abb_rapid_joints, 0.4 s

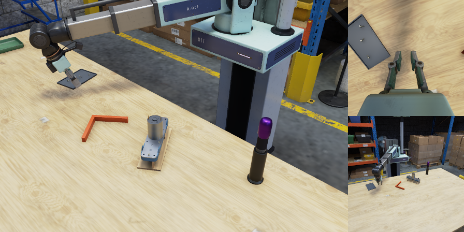R joints 32 82 132 132 -6 -105 -16, 567 -358 65, -38 12 -92, 29 96 0, 23. Torso joints 640. Base. Camera 1170 742 753, -59 -56 -58, -69 73 0
MoveAbsJ [32.5,82.3,131.5,131.6,-6.4,-105.4,-15.8], vmax, fine, tool0;
g_MoveTo 23.2;
Set_torso [640.0];
Set_base [0.0,0.0,0.0];

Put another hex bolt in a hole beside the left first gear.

MoveAbsJ [33.8,79.0,166.5,166.6,-27.0,-111.4,-41.3], vmax, fine, tool0;
